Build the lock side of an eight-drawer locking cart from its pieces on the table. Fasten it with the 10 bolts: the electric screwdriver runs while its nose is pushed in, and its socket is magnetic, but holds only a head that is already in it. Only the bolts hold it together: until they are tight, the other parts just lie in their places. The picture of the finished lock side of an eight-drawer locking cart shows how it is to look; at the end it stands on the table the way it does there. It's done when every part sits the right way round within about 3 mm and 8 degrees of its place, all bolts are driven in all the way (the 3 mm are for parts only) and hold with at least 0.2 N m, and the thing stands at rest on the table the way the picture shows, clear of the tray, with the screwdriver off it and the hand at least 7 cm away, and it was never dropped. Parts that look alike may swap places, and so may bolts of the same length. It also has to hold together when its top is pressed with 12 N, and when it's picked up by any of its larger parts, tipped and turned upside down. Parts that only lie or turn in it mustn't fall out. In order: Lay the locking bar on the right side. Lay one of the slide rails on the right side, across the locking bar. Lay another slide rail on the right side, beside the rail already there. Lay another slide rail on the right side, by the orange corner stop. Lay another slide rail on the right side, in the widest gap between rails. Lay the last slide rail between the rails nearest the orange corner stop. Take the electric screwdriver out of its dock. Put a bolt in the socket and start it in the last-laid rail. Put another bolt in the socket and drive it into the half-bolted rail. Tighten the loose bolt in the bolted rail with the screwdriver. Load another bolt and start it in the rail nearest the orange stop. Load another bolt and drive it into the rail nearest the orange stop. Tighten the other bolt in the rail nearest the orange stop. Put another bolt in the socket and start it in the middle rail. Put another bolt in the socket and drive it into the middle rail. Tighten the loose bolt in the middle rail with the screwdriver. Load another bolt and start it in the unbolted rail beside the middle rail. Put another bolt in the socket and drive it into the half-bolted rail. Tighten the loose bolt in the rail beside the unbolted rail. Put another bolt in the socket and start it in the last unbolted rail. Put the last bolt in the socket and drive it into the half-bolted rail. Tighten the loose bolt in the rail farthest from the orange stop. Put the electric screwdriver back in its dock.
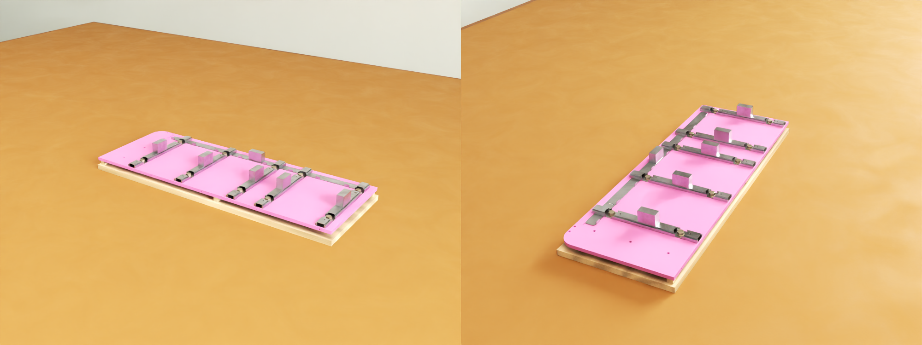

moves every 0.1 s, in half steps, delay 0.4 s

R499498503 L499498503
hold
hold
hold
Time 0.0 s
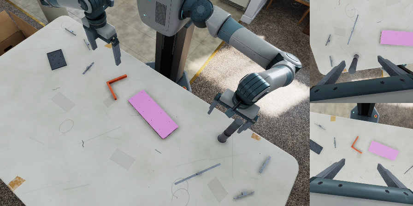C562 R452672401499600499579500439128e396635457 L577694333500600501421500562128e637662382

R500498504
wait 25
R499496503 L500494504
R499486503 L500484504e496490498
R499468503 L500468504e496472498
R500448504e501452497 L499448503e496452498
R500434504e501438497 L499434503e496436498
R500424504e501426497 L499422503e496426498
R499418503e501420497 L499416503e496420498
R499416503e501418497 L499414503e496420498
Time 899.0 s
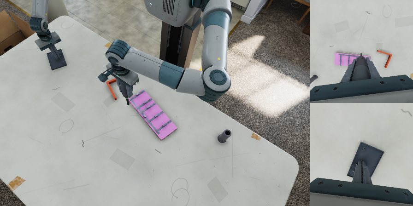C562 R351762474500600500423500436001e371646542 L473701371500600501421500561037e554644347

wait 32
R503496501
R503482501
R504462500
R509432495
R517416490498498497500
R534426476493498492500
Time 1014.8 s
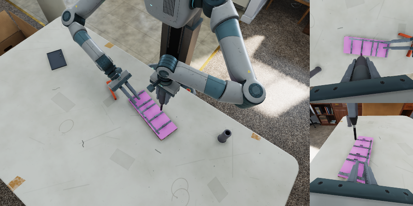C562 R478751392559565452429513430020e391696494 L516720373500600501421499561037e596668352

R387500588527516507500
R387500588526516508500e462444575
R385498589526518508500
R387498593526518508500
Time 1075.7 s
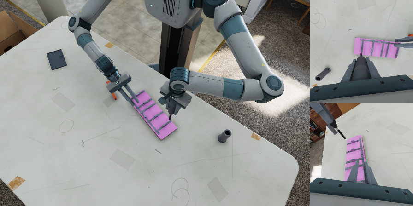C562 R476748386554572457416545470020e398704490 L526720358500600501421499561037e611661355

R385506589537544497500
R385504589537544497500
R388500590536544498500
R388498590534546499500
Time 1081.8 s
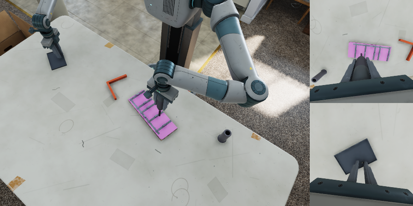C562 R355760478500600500518500598020e378670556 L508713363500600501421500561037e590661349

R500500484 L389456524e384448500
R500500479 L408462521e405448504
R499500478 L430468515
R498500476 L455478510
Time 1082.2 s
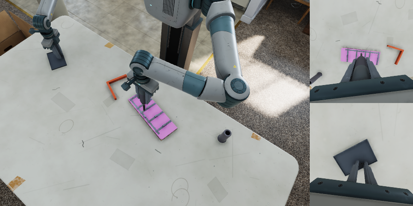C562 R354761477499600500518500598020e378670556 L486705368501600501421500562037e569653347

R500500479 L478488506
R500500479 L490492503
R499500482
R499500487
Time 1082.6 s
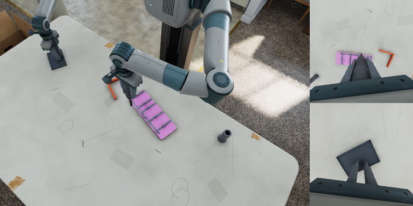C562 R354761474500600500518500598020e377671553 L474701370501600501421500561037e555646347

R499500491
R501500495
hold
hold
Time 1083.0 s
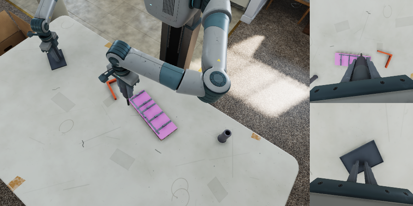C562 R353761471499600500518500598020e377672550 L473701371500600501421500561037e554646347

hold
hold
hold
hold
hold
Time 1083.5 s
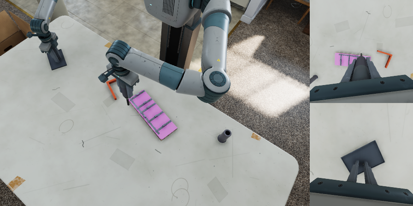C562 R353761470499600500518500598020e377672550 L473701371500600501421500561037e554646347

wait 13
R501498502
R502490503
R502484503500498500500
R501476506500490500500
R502476508500478500500
R502478508500458500500
R503484510500440500489
R504486514500424500500
R505488516500414500500
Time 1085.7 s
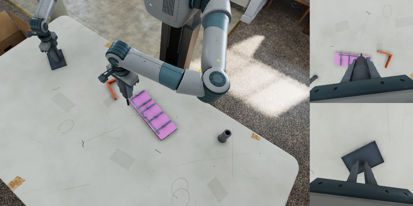C562 R353758471499600500514500599020e377671551 L473701371500600501421500562037e554646347

R506486518500410500500
R505486516500406500500
R505484516500406500500
R504482514500406500500
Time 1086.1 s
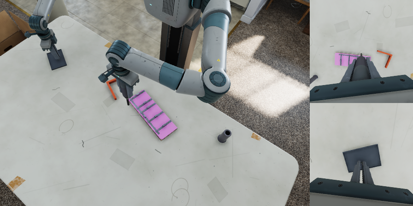C562 R353757472499600500483500598008e377669553 L473701371500600501421500561037e554646347

R505482516500406500500
R505484516500408500500
R505486516500410500500
R504490514500420500500
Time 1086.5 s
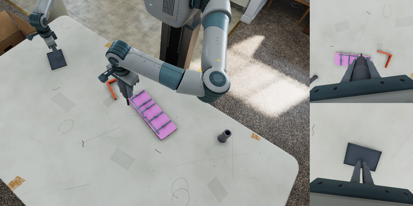C562 R353755475499600500436500577008e377666555 L473701371500600501421500561037e554646347

R503496510500436500500
R504506507500456500500
R504520502500474500500
R504526502
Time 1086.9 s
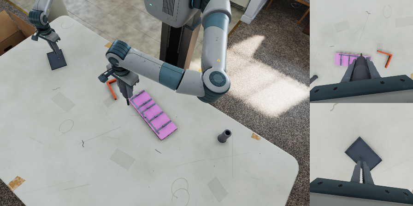C562 R353753477499600500407499536008e377664558 L473701371500600501421500561037e554646347

hold
R503508501
hold
hold
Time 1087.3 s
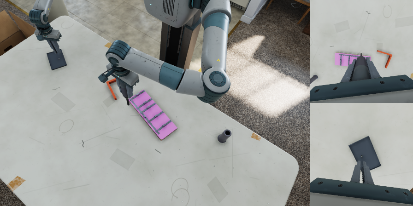C562 R354754478499600500401499512008e377665558 L473701371500600501421500561037e554646347

hold
hold
hold
hold
hold
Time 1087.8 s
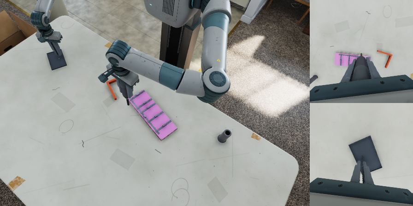C562 R354756478499600500401499511008e377665557 L473701371500600501421500561037e554646347

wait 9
R501500497500492500500
R500502496500482500500
R497508490500464500500
R492514486500446500500
R492520486501446502500
R497520490501458502500
R500516496501476502500
R502510499500488500500
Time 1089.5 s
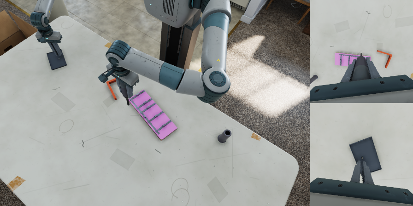C562 R353757477500600500400500499008e377666556 L473701371500600501421500561037e554646347

hold
R504502500
R503502501
R503502501
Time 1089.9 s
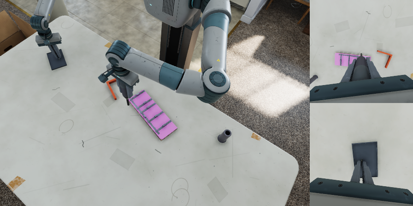C562 R352761476499600500403499476008e377668554 L473701371500600501421500561037e554646347

hold
R503500501
hold
hold
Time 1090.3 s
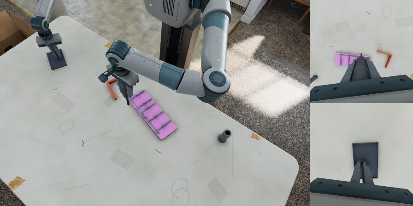C562 R352762475499600500403500476008e377668553 L473701371500600501421500562037e554646347

hold
hold
hold
hold
hold
R501500502500500500492
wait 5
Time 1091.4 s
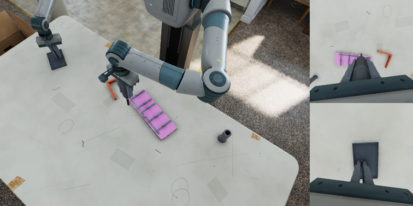C562 R352762475500600500403500476002e377669553 L473701371500600501421500561037e554646347

hold
hold
hold
hold
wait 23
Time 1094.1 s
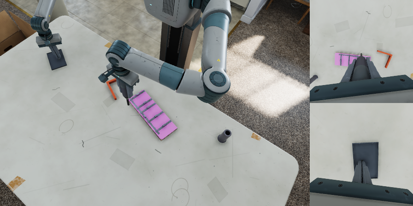C562 R352762476500600500403500476001e377669553 L473701371500600501421500561037e554646347

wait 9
R503498501
R503484501
R503466501
R505438497
R513418490496498498500
R531424478494496494500e493474500
R552444458490492487500
R575468438485488481500
R595480420482484476500
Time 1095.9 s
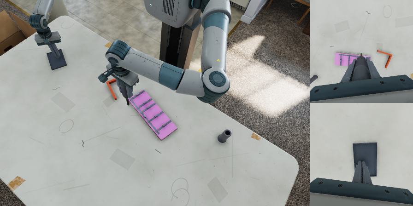C562 R352755475499600500403499476001e376666555 L473701371500600501421500562037e554646347

R607484409478482474500
R614484402475482473500
R614484402473482474500
R615484399471482473500
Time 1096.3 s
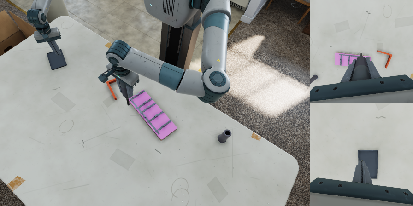C562 R362748467508599493405506470001e376664553 L473701371500600501421500561037e554646347

R614482402472482475500e500532456
R614482405472482475500
R612484406470484476500
R610482407470484476500
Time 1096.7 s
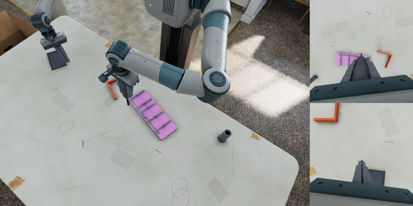C562 R380746451524595481410514459001e375669548 L473701371500600501421500561037e554646347

R609482405468484477500
R609482405468484477500
R609484405466486478500
R610482407466486478500
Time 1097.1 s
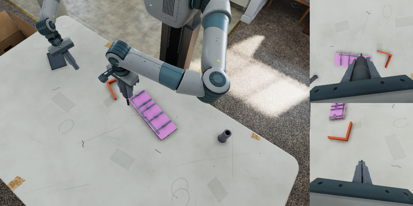C562 R400743434540586469418519447001e376675541 L473701371500600501421500561037e554646347

R612480406465488479500
R614478405465488479500e527560438
R612480406465488479500
R610478407465488479500
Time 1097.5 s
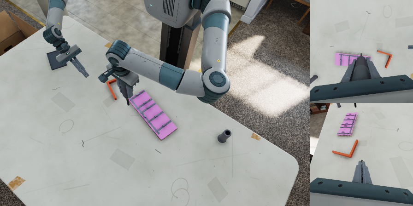C562 R417741418553574458425518436001e378683533 L473701371500600501421500562037e554646347

R611478408466490481500
R612476410464492482500
R612478410464492482500
R609478412464492482500
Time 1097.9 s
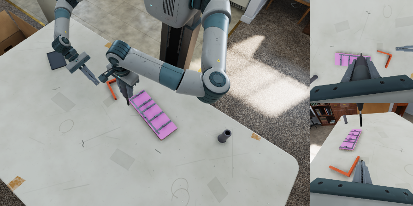C562 R434738403565558450432514428001e383693523 L473701371500600501421500561037e554646347

R602482416465494483500
R594482423468496484500
R585490430474498487500
R577496437481498490500
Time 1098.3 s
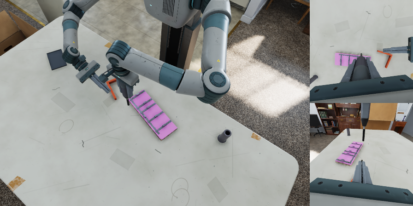C562 R450735390572543445436507423001e392704512 L473701371500600501421500561037e554646347

R568502445
R557508455
R542508469
R527506482
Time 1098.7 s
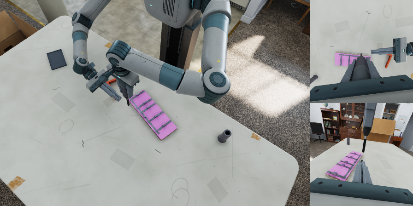C562 R465733377576527441439500421001e402714503 L473701371500600501421500561037e554646347

R513502490
R508500498
R504498500
R503498501
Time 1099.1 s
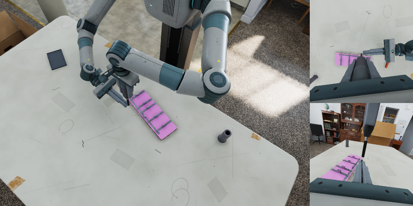C562 R472735372576526441439499421001e407717496 L473701370500600501421500562037e554646347

R503498501
hold
hold
hold
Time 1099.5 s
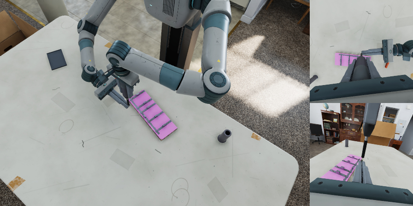C562 R472735371576526441439499421001e408717495 L473701371500600501421500562037e554646347

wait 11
L501498502
L501500502
L502504503
R501496502 L500504504
L500506504
L500506504
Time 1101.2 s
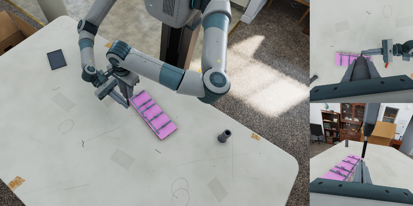C562 R472735371576526441439499421001e408717495 L473701370500600501421500562037e554646347

L502506503
L502504503
L502502503
L501502502
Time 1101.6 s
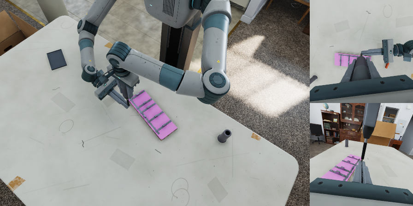C562 R472735371576526441439499421001e408717495 L473703371500600501421500561037e554647347

hold
hold
hold
L502500503
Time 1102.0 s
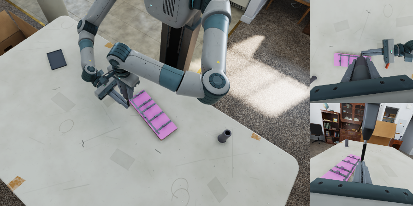C562 R472735371576526441439499421001e408717495 L473704371500600501421499562037e554648347

hold
hold
hold
hold
Le495518503
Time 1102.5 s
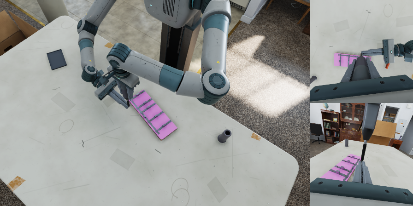C562 R473735371576527441439499421001e408717495 L473704371500600501421500561037e554648347

hold
R501494502496500498500
R501494502494500494500 L501502502
R501496502490500487500 L501504502
R503494501486502483500 L501506502
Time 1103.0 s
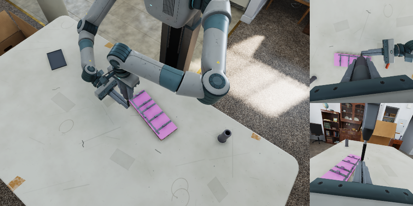C562 R473735371576527441439499421001e408716495 L473704371500600500421500561037e554649348

R503494501483502478500 L501508502
R504492500481502474500 L504508502
R504492500482500476500 L503508501
R503494501485500481500 L503508501
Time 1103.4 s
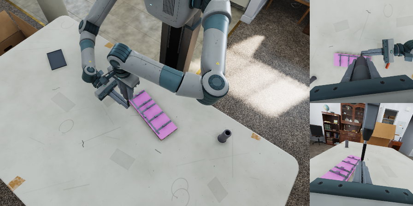C562 R473735371577521440439499421001e411719496 L473704371500600501421499562037e554650348

hold
R501494502493500492500
hold
L501500502
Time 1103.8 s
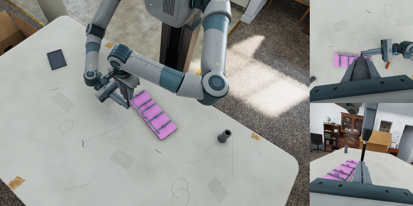C562 R473735370579506439438499421001e420726497 L473705371499600501421499561037e554651348

L503494501
L503492501
L501492502
hold
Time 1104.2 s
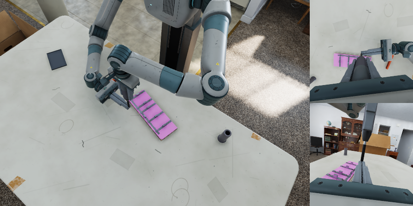C562 R473735370579503438438499421001e422727497 L473705371500600501421499561037e554651348

L501496502
hold
hold
hold
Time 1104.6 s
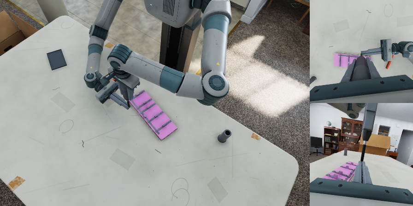C562 R473735370579502438438499421001e422727497 L473705370500600501421499561037e554650348

hold
hold
hold
R502498503500500500514
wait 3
R499500503
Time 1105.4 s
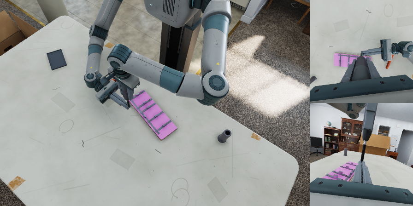C562 R473735370579502438438499421016e422727497 L473705370500600501421499561037e554650348

hold
hold
hold
hold
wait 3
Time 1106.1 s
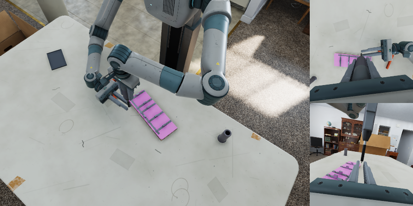C562 R473735370579502438438499421015e422727497 L473705370500600501421500561037e554651348

hold
hold
hold
hold
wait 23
